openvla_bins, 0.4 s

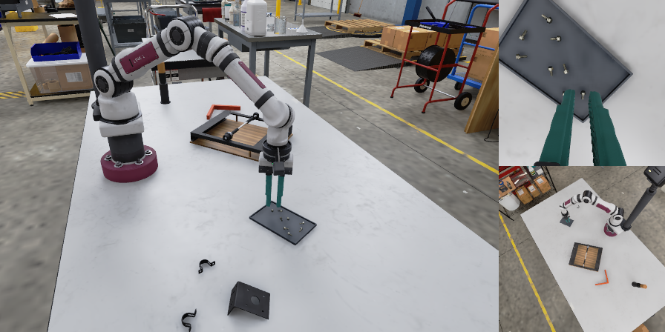R 64 93 875, -1 85 52, -99 -6 9, 15. Camera 575, 1 -86 -52

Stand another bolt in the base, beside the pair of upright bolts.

128 130 129 128 127 129 39
